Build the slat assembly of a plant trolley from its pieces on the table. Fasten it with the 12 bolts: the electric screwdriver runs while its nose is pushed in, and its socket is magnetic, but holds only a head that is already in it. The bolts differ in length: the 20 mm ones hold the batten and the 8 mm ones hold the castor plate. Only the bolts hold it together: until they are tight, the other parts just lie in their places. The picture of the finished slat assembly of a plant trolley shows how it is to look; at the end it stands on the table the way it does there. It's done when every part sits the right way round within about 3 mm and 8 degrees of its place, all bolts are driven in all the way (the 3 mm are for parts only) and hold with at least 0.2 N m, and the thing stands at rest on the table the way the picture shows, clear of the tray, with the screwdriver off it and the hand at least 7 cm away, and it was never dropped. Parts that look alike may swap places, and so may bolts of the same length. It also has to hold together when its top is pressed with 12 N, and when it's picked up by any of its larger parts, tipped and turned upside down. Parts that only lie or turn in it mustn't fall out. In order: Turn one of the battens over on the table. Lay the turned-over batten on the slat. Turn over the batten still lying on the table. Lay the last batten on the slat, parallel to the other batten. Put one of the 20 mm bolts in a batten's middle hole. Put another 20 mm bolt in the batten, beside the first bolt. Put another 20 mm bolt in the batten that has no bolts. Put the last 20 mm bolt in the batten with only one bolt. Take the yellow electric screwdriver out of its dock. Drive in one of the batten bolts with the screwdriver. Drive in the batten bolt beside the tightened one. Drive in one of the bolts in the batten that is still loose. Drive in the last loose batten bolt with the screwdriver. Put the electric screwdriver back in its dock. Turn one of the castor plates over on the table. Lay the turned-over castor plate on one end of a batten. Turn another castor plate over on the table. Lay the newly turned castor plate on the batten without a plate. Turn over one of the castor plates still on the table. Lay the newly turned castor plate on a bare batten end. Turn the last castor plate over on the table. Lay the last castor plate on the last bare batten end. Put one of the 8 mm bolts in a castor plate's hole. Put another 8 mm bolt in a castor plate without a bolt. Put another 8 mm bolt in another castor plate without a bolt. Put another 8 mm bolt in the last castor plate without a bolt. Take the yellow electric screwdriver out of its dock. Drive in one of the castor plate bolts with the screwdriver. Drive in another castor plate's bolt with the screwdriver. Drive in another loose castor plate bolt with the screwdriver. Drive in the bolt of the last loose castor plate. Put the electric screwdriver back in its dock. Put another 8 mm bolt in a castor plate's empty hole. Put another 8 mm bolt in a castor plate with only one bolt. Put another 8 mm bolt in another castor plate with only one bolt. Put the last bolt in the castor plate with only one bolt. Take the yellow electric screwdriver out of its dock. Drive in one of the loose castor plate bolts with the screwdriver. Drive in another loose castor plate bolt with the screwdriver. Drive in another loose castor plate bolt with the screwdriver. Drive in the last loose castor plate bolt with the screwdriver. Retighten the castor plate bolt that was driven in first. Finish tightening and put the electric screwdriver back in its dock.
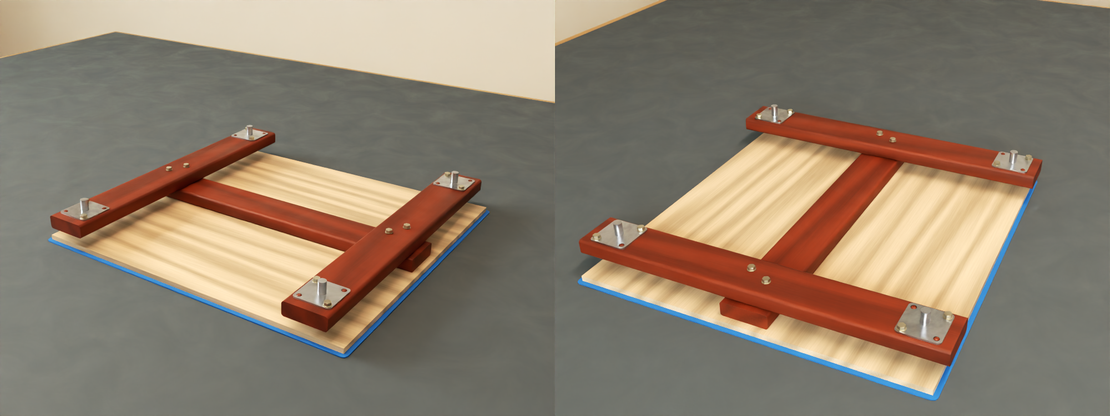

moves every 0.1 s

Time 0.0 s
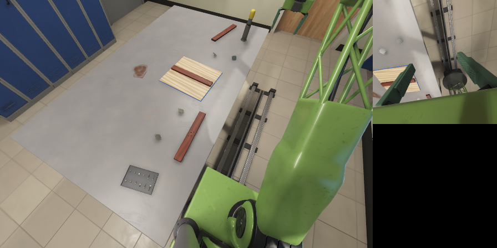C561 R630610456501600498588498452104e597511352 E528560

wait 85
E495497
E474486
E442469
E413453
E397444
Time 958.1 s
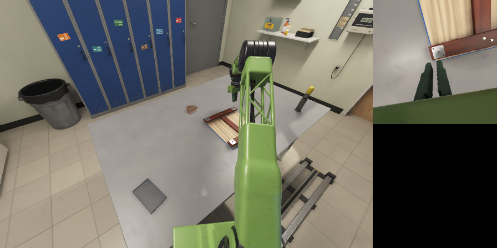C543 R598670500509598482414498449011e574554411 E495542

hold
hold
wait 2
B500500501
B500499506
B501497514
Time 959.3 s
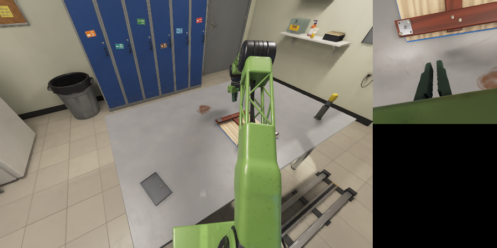C543 R598670500509598482414498449011e574554411 E495542

B505486560
B505485565
B506483570
B505482574
B503481577
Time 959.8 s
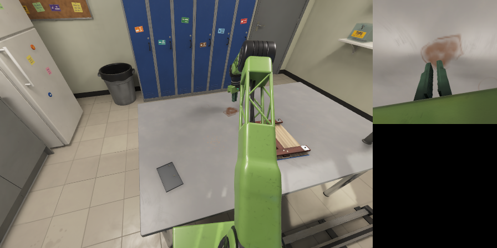C543 R597670500509598482414498449011e574554411 E495542

B502480579
B502479580
B501479580
B499479579
B497480576
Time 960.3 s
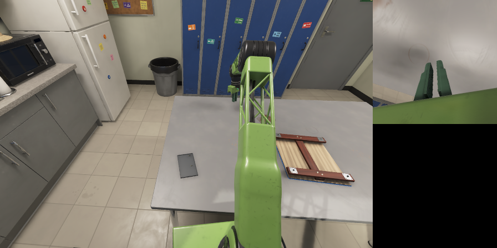C543 R598670500509598482414498449011e574554411 E495542

B496482573
B496483570
B496485566
B495486560
B495488554
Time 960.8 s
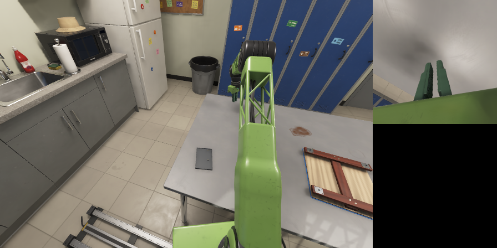C543 R598670500509598482414499449011e574554411 E495542

B495490547
B496492540
B497494532
B497496523
B498498514
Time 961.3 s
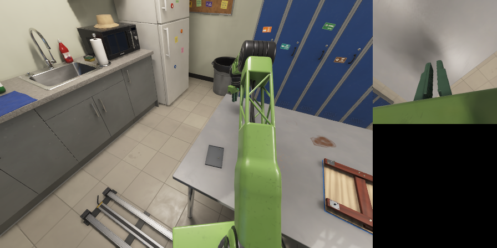C543 R598670500509598482414499449011e574554411 E495542

B499499506
hold
hold
hold
hold
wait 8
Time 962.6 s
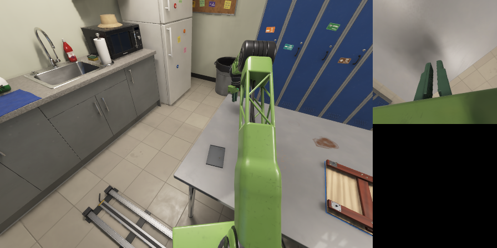C543 R598670500509598482414498449011e574554411 E495542

R499500498499498500504
R496499490497493500500
R493497481495486500500
R489496471493480500500
R487497465490475500500
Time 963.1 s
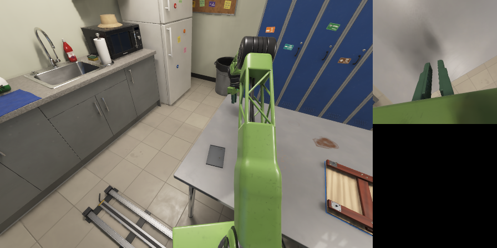C543 R594669492513596477426494433015e570549408 E495542

R486497463489473500500
R487498463489473501500
R487498463488473501506
R487499463487473501504
R487500463487474502500
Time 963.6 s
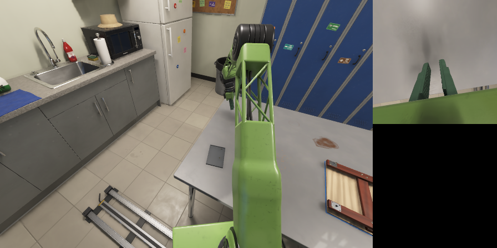C543 R588669474525591468464478409021e561538402 E495542

R488500464486474503500
R489501465485474503500
R488502466485474503504
R488502466485475503500
R489503466485475503505
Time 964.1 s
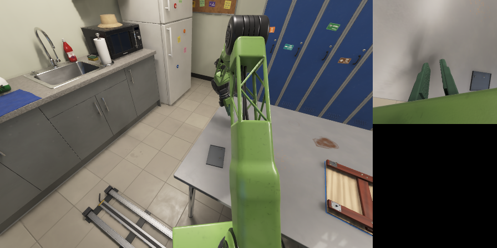C543 R580670452540583460517451415023e553532398 E495542

R488503466485475504500
R487502467484476504500
R488502468483476504500
R488502468483476504503
R488502467483477504500
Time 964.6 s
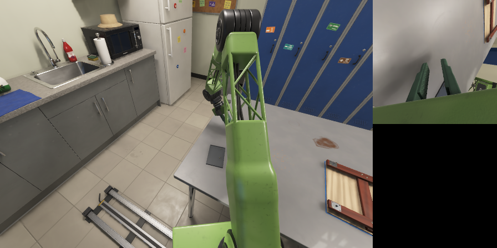C543 R573671433554573459555432451027e543528395 E495542

R488503468482478504500
R489505469482478505500
R488505469482478505500
R488504469481478504500
R488504470480478504505
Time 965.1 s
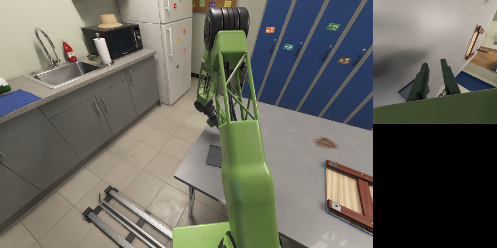C543 R566674415566564461571430505028e532527393 E495542

R488504470480479504500
R488505471480479504500
R489507471480479504500
R490507471480480503497
R489507473479480503500
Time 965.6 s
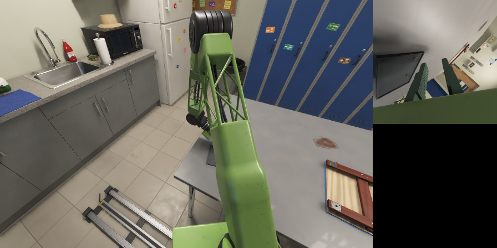C543 R560677398577555467562448558030e520529393 E495542

R488507474478481503500
R489506474478481503500
R490507474478481502500
R490507475479482502500
R491507478481484502500
